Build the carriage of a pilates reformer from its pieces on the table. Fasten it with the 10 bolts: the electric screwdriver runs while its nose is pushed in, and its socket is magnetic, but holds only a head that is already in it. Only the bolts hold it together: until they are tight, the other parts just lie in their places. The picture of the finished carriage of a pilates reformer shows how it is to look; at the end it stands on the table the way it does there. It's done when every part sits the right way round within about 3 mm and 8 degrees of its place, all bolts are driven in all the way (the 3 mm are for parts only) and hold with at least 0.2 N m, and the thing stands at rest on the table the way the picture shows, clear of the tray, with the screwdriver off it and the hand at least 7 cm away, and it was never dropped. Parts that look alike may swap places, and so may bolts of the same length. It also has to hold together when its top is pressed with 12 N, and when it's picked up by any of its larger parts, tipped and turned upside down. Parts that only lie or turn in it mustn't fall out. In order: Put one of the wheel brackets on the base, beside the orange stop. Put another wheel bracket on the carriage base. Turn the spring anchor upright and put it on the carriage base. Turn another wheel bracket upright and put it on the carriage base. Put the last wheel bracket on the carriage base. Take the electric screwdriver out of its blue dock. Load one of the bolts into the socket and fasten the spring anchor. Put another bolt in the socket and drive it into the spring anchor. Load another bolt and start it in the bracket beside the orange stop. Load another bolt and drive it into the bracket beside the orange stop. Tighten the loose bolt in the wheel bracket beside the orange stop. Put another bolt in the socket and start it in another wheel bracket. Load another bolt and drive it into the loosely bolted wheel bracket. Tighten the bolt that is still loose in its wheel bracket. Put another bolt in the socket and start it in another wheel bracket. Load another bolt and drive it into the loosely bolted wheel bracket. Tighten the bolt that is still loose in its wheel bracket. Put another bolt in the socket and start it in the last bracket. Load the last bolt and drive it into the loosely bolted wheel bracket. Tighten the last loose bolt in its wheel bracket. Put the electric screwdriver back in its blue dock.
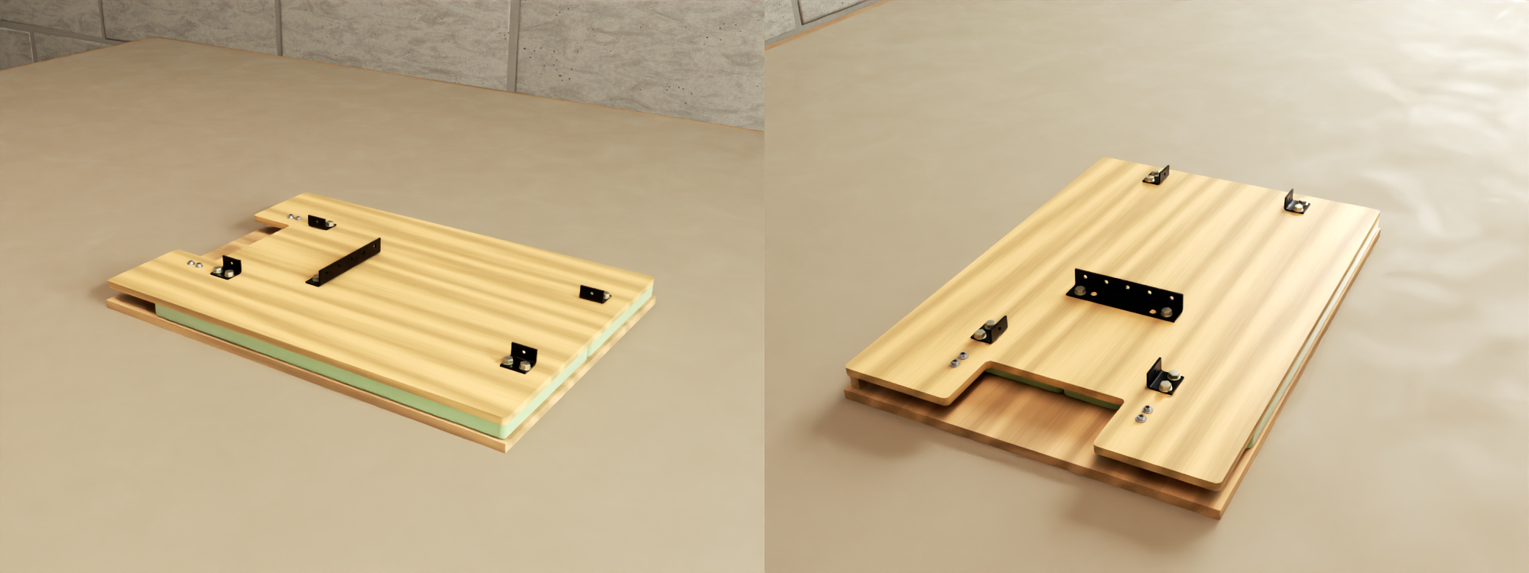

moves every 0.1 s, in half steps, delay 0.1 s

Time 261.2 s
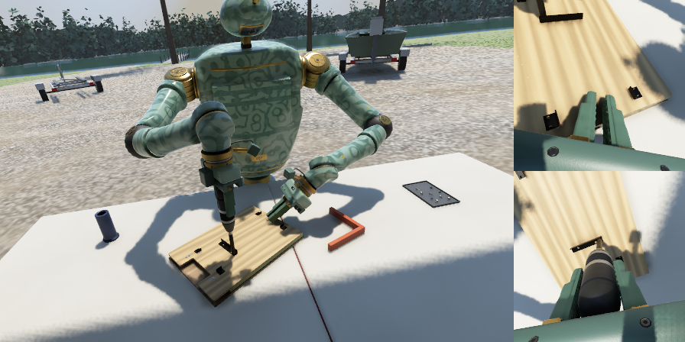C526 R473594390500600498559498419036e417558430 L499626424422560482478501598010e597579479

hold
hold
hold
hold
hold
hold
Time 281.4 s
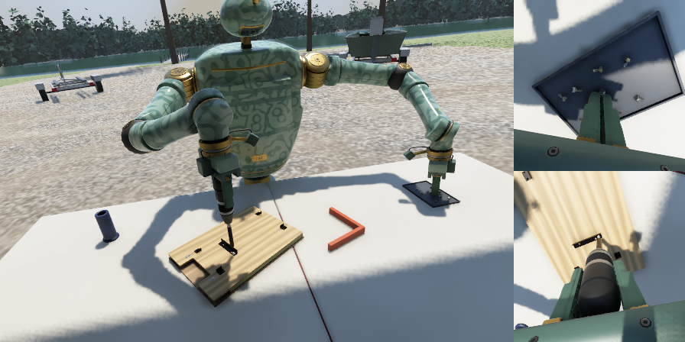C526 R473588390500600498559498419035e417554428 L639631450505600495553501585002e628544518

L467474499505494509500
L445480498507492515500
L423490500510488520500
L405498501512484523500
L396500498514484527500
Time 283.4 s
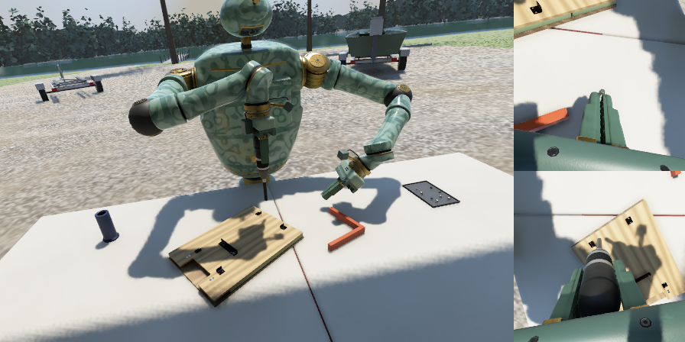C526 R498580433501600497542497409035e429540424 L542624446423564500500500600002e621561502

R536498541502504499500 L402492492497482530500
R529502525 L403494491494482529500
R522504513 L413494492495484526500
R513502506 L426494493495486522500
R505500501 L448496494495490515500
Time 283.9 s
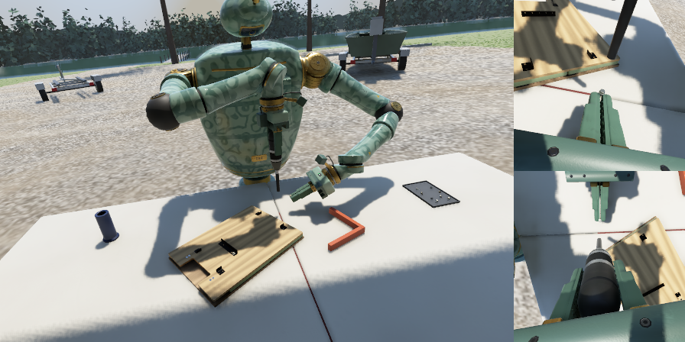C526 R507580443501600498538498408035e440538425 L516622444410541485484500599002e614574500

L467498496496492509500
L485498498
hold
hold
L501500502
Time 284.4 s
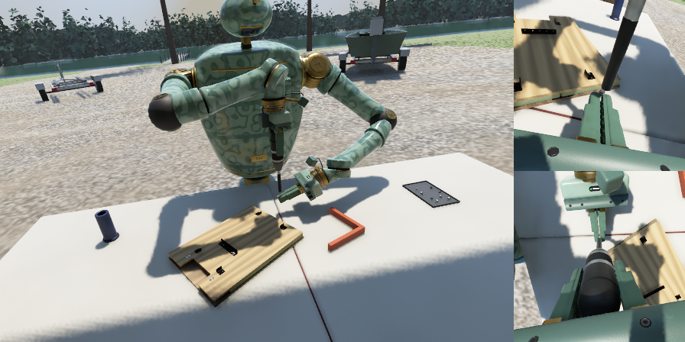C526 R508580443501600498538498408035e440538425 L508621443408533479478501598002e610580500

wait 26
R498500501
R496504500
R496506500
R495508499500502500500
R495508499
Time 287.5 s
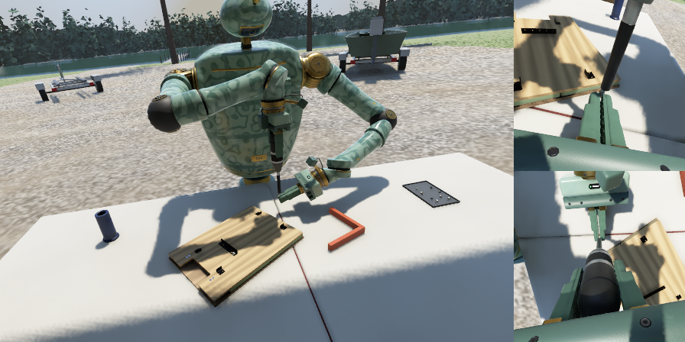C526 R507582443501600498538498408035e440539425 L508621443408533479478501598002e610580500

R495506499
R496502500
R498502501
R498502501500502500500
R501500502
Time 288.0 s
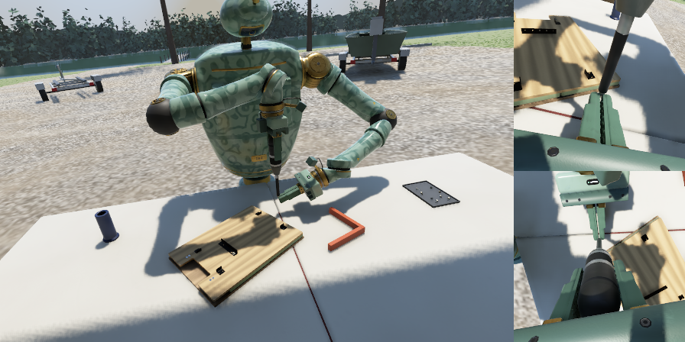C526 R506584443501600498538498407035e438541425 L508621443408533479478501598002e610580500

R499498503
hold
hold
R497496502
R497496499
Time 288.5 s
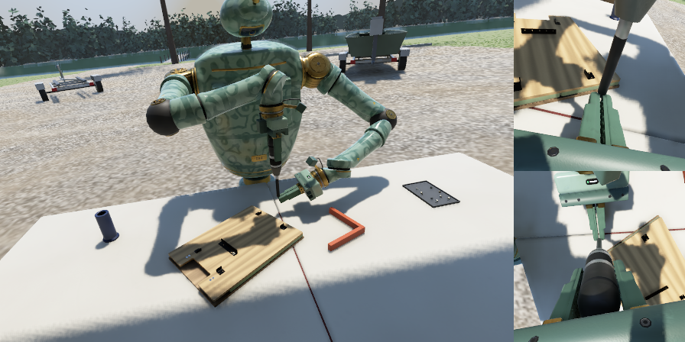C526 R506584443501600498537498407035e438541425 L508621443408533479479501598002e610580500

hold
R500496500501504502500
R500496500498512501500e504500500
R501498502498512501500
R501498502500506500500
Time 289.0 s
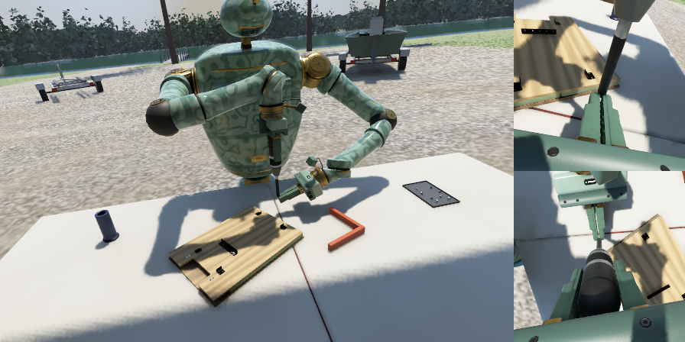C526 R506584443501600498533498406035e438542425 L508621443408533479478501598002e610580500

R498498501500494500500
R498498501500476500500
R498498501500474500500
R499498503498486501500
R499498503498500501500
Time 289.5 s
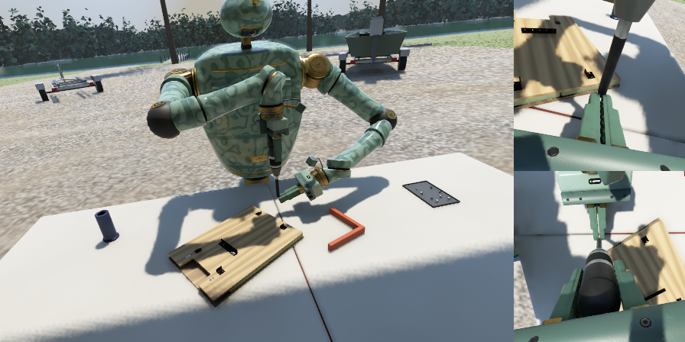C526 R506584442501600498542498409035e438543425 L508621443408534479478501598002e610580500

R500498500501512502500
R500500500501514502500
hold
hold
R498498501
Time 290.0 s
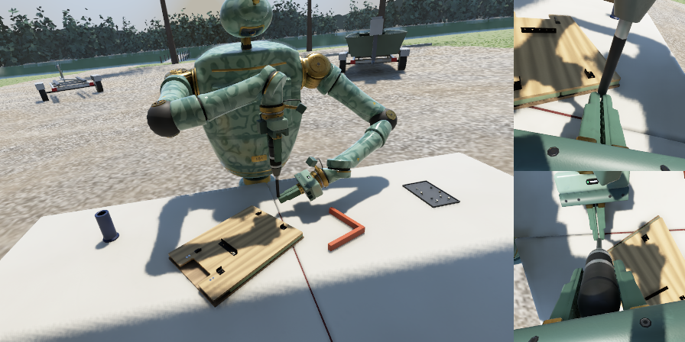C526 R506585443500600498537498407035e439542425 L508621443408534479478501598002e610580500

hold
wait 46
L500498500501500502514
L500498500501500502508
hold
L499500503
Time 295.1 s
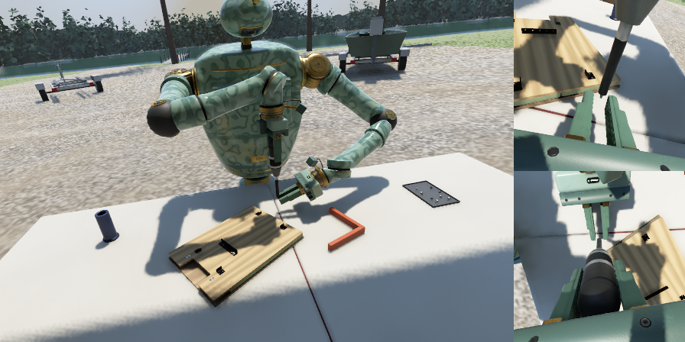C526 R506585443500600498537498407035e439542425 L508621443408533480478500598009e610580500

hold
R499492503
R498488501 L500502500
R496486498
R489486493 L498500497501500497500
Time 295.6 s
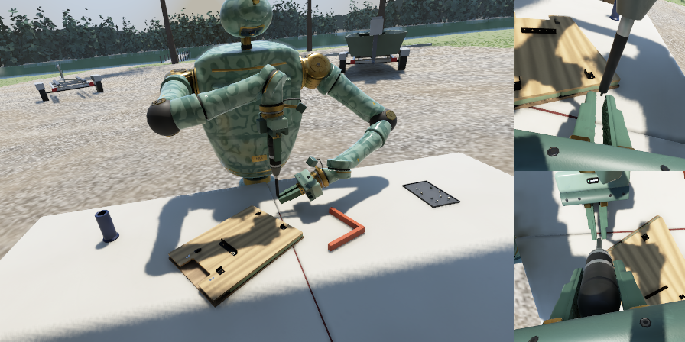C526 R506584443500600498537498407035e439541425 L508621443408533480478500598010e610580500

R477488481 L492500486500500493500
R465492465 L482500471502500485500
R451498450e444514501 L474500453504500476500e484458412
R441502442 L472502442506500471500
R435502439 L471506440506500471500
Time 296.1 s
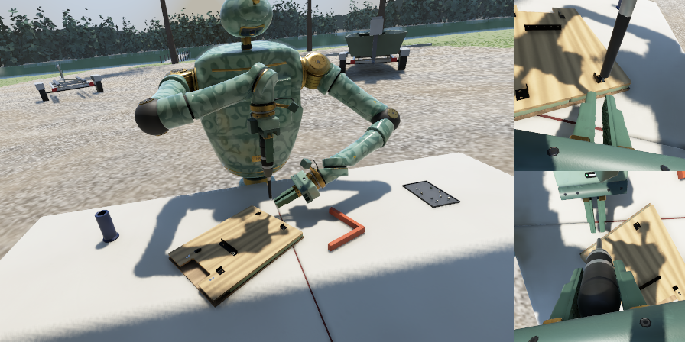C526 R498582435500600498537498407035e430541424 L504622436412543480479501598010e608575488

R433502435 L476510449506500475500
R433504435 L484514465504500484500
R437506438e446520514 L493516481501500490500
R436504436 L499516494
R438504440 L500512500
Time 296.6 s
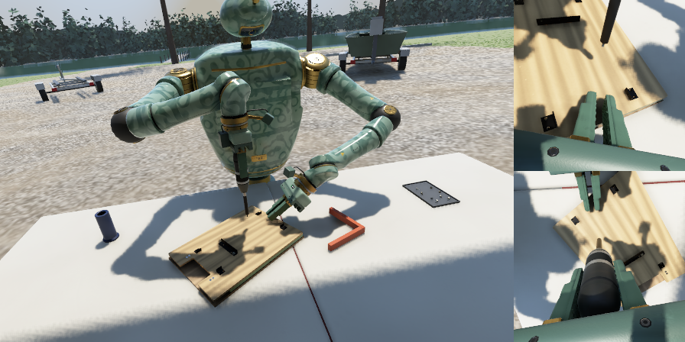C526 R480584418500600498537498407035e412546427 L499625425422560483479501598010e599569472

R441506442
R448508449 L499508503
R457510460
R472510473
R487508487
